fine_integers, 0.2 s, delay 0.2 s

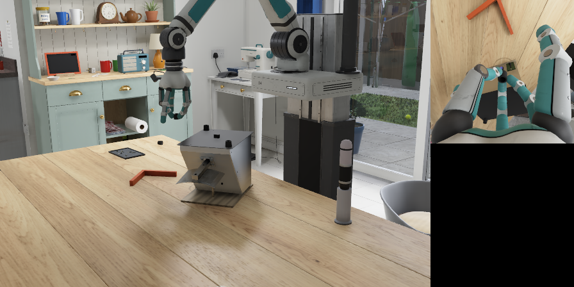R 558 -13 244, -1 0 -100, -80 60 0, 14, tips 0 -14 146, 89 -29 145, 9 13 146, -9 13 146, -91 -30 145. Base. Camera 1396 1487 571, -54 -81 -24, -83 56 -2
55757,-1279,24390,13956,-28048,18,1417,0,-1369,14644,8873,-2900,14521,916,1286,14624,-931,1274,14630,-9110,-3011,14467,0,0,0

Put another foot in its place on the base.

59196,7294,24580,17647,-25967,-93,0,0,-546,14193,8878,-2912,14514,483,724,14249,-515,669,14301,-9074,-3007,14484,-1,12,0
